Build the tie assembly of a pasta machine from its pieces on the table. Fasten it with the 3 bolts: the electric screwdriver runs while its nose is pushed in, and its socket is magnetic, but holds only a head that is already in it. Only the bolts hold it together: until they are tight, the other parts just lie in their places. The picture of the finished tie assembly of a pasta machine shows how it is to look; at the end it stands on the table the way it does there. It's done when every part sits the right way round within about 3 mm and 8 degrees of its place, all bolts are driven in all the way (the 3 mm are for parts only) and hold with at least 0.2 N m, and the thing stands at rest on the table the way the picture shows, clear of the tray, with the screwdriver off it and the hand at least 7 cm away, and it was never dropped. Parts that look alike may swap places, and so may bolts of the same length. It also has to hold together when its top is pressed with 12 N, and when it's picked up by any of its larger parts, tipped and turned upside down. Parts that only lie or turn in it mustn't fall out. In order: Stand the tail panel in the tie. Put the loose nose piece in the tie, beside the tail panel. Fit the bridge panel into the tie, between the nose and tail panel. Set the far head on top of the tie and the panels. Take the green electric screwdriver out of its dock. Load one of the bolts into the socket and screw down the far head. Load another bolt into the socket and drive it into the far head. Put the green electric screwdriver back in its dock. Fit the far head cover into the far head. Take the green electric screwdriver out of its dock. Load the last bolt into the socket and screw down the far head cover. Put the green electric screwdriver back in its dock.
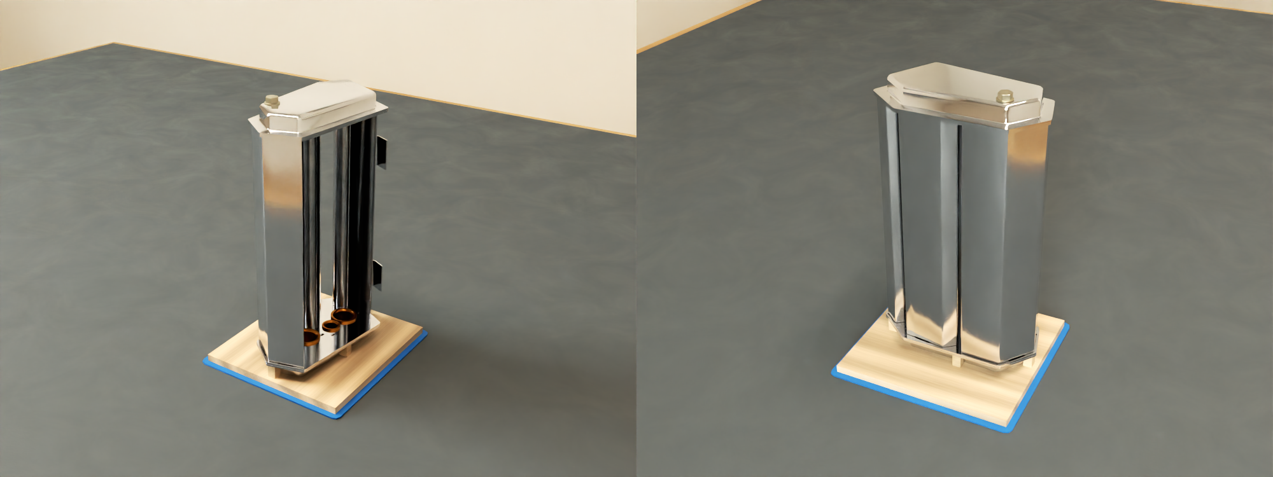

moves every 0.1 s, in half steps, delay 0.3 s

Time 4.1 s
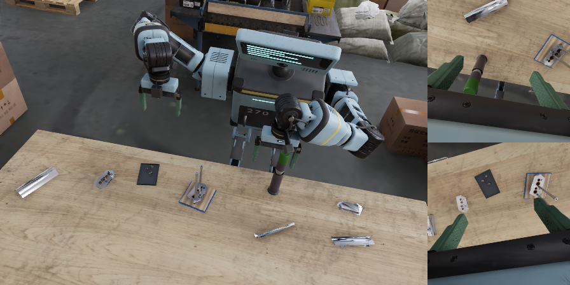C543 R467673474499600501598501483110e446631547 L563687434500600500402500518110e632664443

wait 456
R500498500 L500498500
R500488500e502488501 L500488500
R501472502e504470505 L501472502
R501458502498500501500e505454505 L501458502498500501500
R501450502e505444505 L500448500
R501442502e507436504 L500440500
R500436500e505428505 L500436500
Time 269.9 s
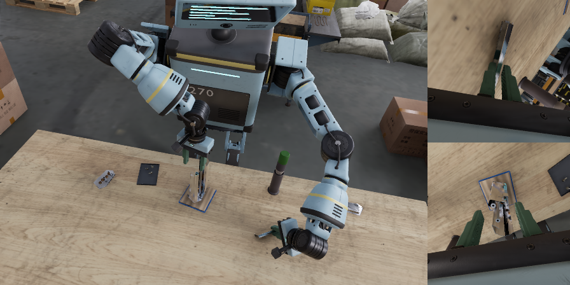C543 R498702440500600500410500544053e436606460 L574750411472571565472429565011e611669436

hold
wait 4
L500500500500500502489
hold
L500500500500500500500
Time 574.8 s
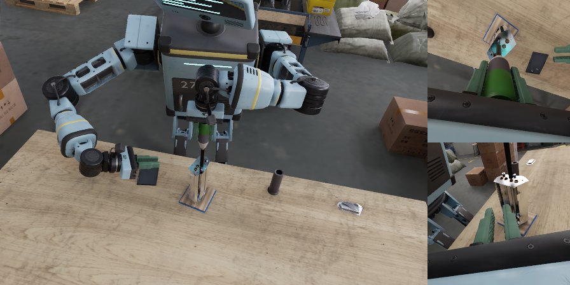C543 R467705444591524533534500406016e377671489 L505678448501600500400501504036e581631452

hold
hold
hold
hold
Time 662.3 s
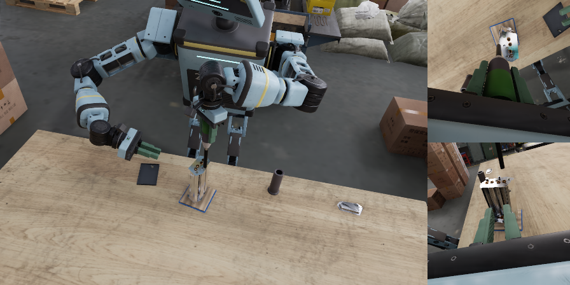C543 R467705453596524483483500401017e386677533 L510671441501600499441501581036e581633457

L598516524e598514524
L595514523
L595514523
L596518525
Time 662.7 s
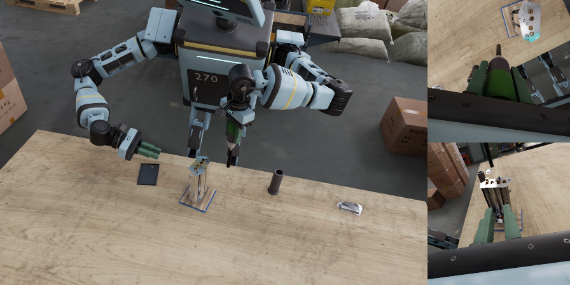C543 R467705453596524483483500401017e386677533 L532675447500600499441501581036e603636459

L596514525
L596514525
L593514524e584510563
L586516524
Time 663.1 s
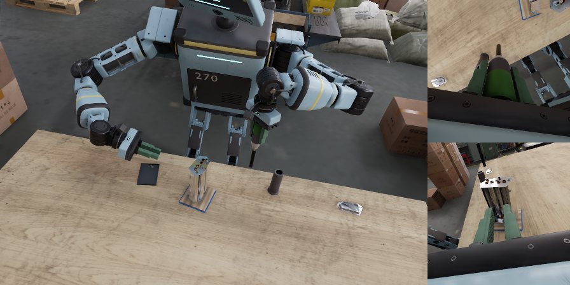C543 R467705453596524483483500401017e386677533 L553678452500600499441501581036e623639466

L570512518
L551506512
L538506508
L526504507
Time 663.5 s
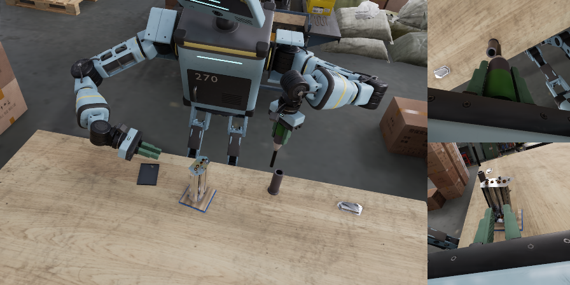C543 R467705453596524484483500401017e386677533 L573682457501600500441501581036e642642480

L515500503
L507498501
hold
hold
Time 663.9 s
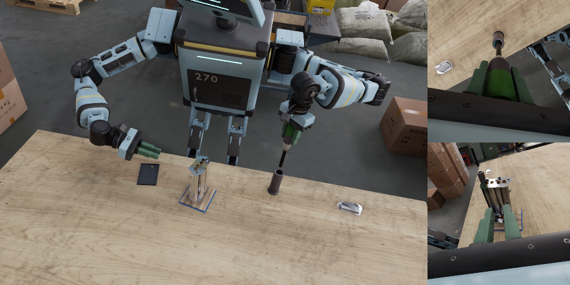C543 R467705453596524483483500401017e386677533 L580683459501600500441501581036e649644488

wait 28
L500504500
L500516500
L501528502501500502500
L501538502
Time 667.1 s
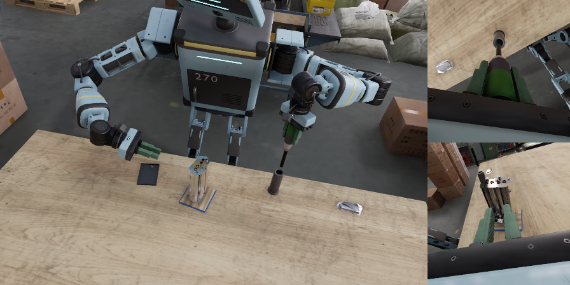C543 R467705453596524483483500401017e386677533 L581683459501600500441501581036e649644489

L501548502
L501558502
L498564501e502514504
L498566501
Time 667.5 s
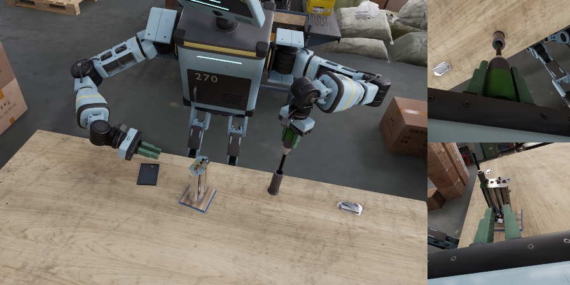C543 R467705453596524483483500401017e386677533 L581690459500600500441500581036e650646490

L500562500
L500552500
L500540500
L500530500
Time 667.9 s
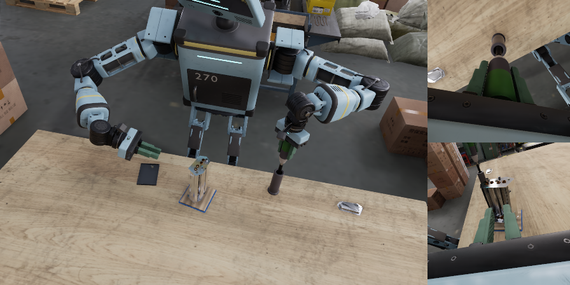C543 R467705453596524483483500401017e386677533 L581704459500600500441500581036e651650491

L500524500
L498516501
L500510500
L500508500
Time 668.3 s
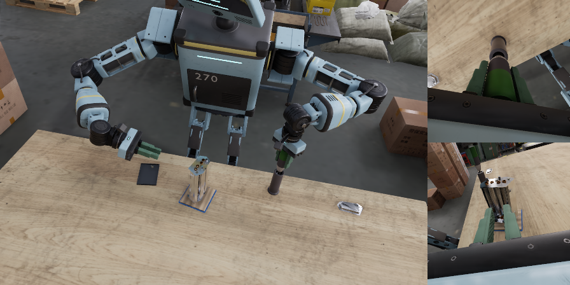C543 R467705453596524483483500401017e386677533 L581714459500600500441500581036e650654491

L500506500
L500504500
L500504500
hold
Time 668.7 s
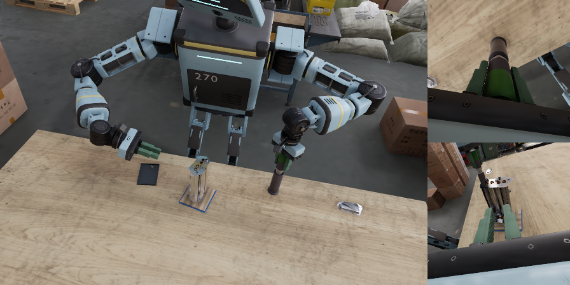C543 R467705453596524483483500401017e386677533 L581717459500600500441500581036e650655491

L500500500
hold
hold
L498500501
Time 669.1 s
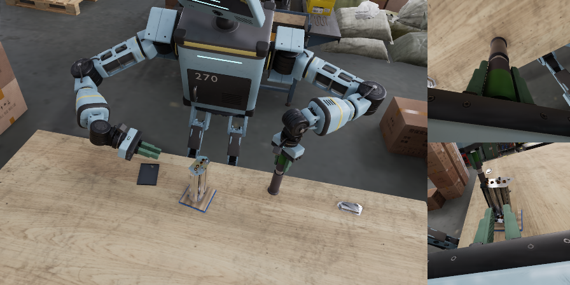C543 R467705453596524483483500401017e386677533 L581718459500600500441500581036e650655491

hold
hold
L498502501500500500516
hold
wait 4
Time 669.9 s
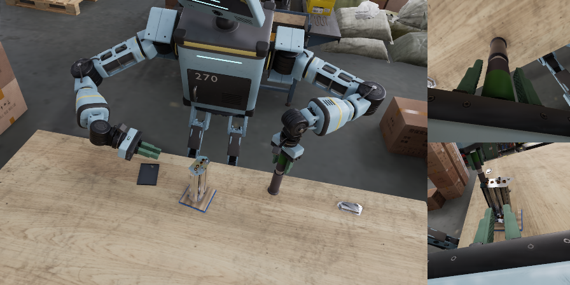C543 R467705453596524483483500401017e386677533 L580719459500600500441500581052e650655490

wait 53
E506500
E526500
E557500
E588500
E606500
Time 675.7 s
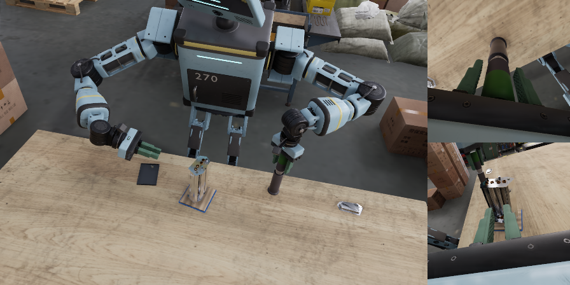C543 R467705453596524483483500401017e386677533 L580719459500600500441500581052e650655490

E606500
E585500
E552500
hold
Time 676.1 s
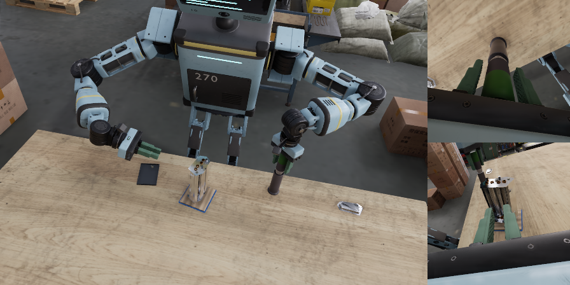C543 R467705453596524483483500401017e386677533 L580719459500600500441500581052e650655490

hold
hold
hold
hold
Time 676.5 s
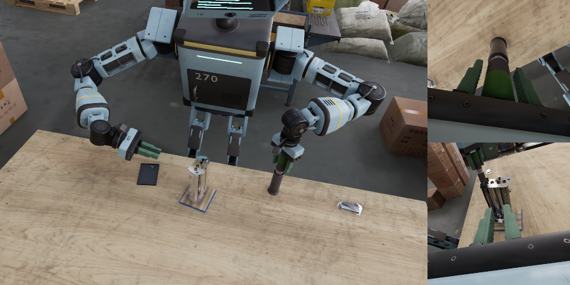C543 R467705453596524483483500401017e386677533 L580719459500600500441500581052e650655490

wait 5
L500492500
L500474500
L502456500
L500440500
L500428500e500472498
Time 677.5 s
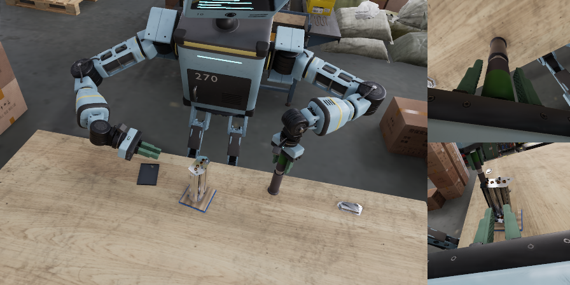C543 R467705453596524483483500401017e386677533 L580718459500600500441500581052e650655491

L500414500
L506414499500502500500
L519434495502506500500
L538468492502510500500
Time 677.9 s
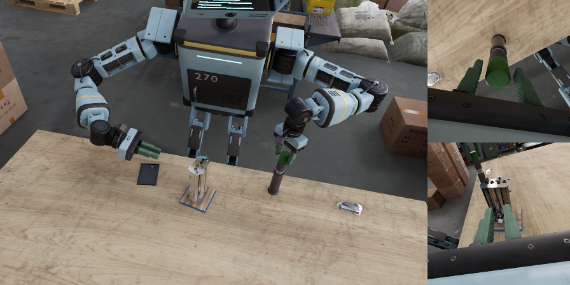C543 R467705453596524483483500401017e386677533 L581705459500600500441500581052e651651491

L561508485500516500500
L576538481500520498500
L584550482500522498500
L584552482500524500500
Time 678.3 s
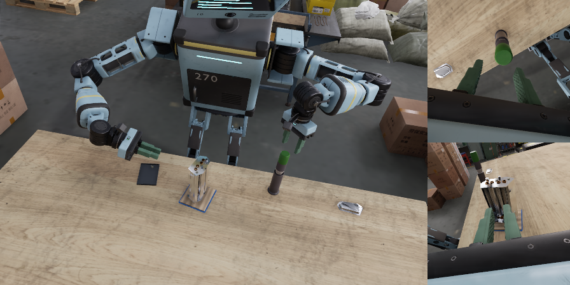C543 R467705453596524483483500401017e386677533 L585691458500600500445500583052e653647493

L584552481500524500500
L584552481498524500500
L584550481498524500500
L584550479500522500500
